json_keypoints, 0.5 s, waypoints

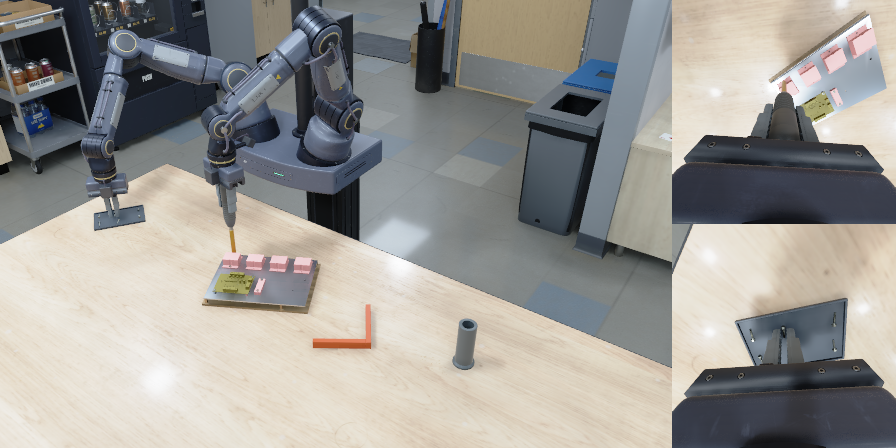R 513 -319 15, 0 -1 -100, -75 66 0, 8. L 479 157 193, 1 -1 -100, 18 98 -1, 31. Base. Camera 1390 1195 1007, -67 -51 -54, -60 80 -2
{"right": {"points": [512.8, -317.9, 135.0, 523.1, -327.8, 15.1, 502.4, -309.5, 15.0]}, "left": {"points": [477.8, 158.9, 313.0, 483.5, 182.4, 192.8, 474.2, 132.1, 193.3]}, "base": [0.0, 0.0, 0.000]}

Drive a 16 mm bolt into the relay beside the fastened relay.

{"right": {"points": [512.9, -317.4, 132.2, 520.3, -324.9, 12.2, 505.3, -311.6, 12.2]}, "left": {"points": [476.4, 158.6, 306.7, 479.9, 166.7, 186.6, 476.2, 147.0, 186.8]}, "base": [-0.1, 0.0, 0.000]}
